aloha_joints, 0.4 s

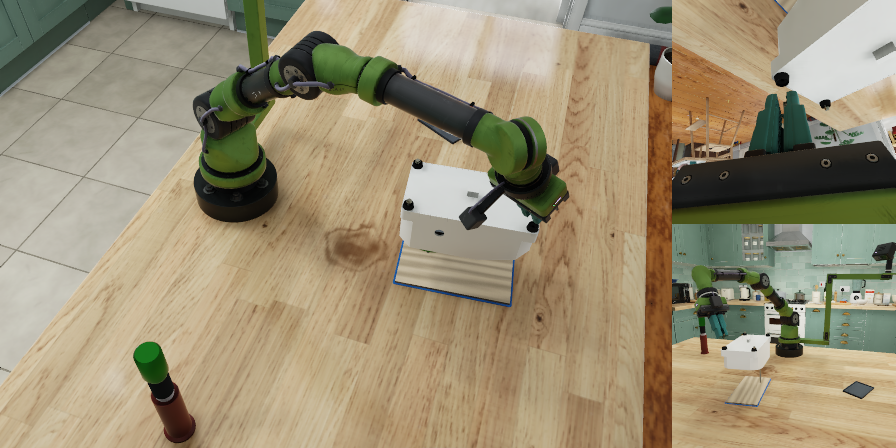R joints 26 45 10 48 -7 99 -111, 567 -99 248, 26 45 -86, -87 50 0, 8. Camera 497 -789 904, -22 63 -74, 94 34 0
[0.447, 0.780, 0.180, 0.833, -0.115, 1.721, -1.940, 0.09]

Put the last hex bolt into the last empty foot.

[0.446, 0.779, 0.179, 0.845, -0.111, 1.705, -1.936, 0.06]
